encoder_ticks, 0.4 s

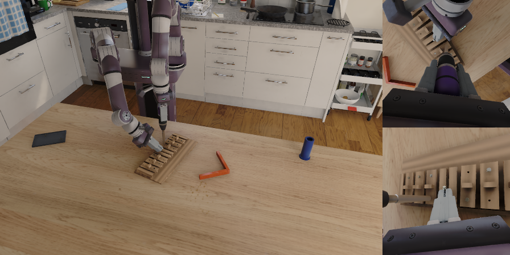R joints -33 73 14 53 57 46 90, 445 222 38, -20 59 -78, 95 -8 -31, 2. L joints 8 14 28 106 0 32 113, 400 237 186, 0 0 -100, -86 -52 0, 35. Torso joints 712. Base. Camera 1397 602 876, -79 -19 -58, -23 97 0
1673,2874,2206,2655,2698,2573,3074,2,2138,2212,2367,3256,2052,2407,3333,35,712,0,0,2048

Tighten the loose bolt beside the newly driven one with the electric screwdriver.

1673,2882,2205,2650,2694,2568,3077,0,2139,2215,2368,3254,2052,2404,3332,26,712,0,0,2048
